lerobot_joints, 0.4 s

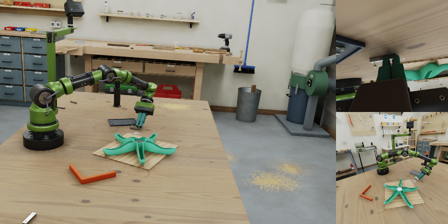R joints -38 72 14 45 -82 132 -74, 397 256 25, -18 -67 -72, 97 -25 0, 6. Camera 527 -1404 626, 1 95 -30, 100 2 7
{"j1.pos": -37.6, "j2.pos": 71.5, "j3.pos": 13.6, "j4.pos": 44.9, "j5.pos": -82.0, "j6.pos": 132.5, "j7.pos": -73.9, "grip.pos": 7}

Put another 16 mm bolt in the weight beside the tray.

{"j1.pos": -37.6, "j2.pos": 71.8, "j3.pos": 13.7, "j4.pos": 44.8, "j5.pos": -81.9, "j6.pos": 132.2, "j7.pos": -73.6, "grip.pos": 0}
